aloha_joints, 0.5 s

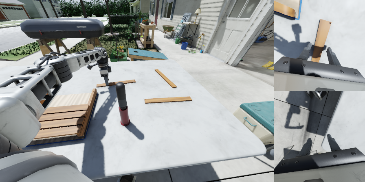R joints 79 77 -69 125 -86 100 -102, 340 -311 128, 0 0 -100, 50 87 0, 52. L joints 84 45 -90 38 -90 84 121, 556 472 32, 0 0 -100, 79 61 0, 52. Torso joints 301. Base. Head 24 40. Camera 118 35 424, 70 31 -64, 41 -91 0
[1.462, 0.782, -1.564, 0.664, -1.566, 1.468, 2.107, 0.47, 1.384, 1.343, -1.210, 2.181, -1.495, 1.742, -1.779, 0.47, 0.301, 0.000, 0.000, 0.000, 0.419, 0.699]

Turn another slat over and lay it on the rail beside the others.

[1.445, 0.773, -1.563, 0.652, -1.564, 1.451, 2.102, 0.47, 1.412, 1.320, -1.177, 2.160, -1.491, 1.729, -1.777, 0.47, 0.301, 0.000, 0.000, 0.000, 0.419, 0.699]
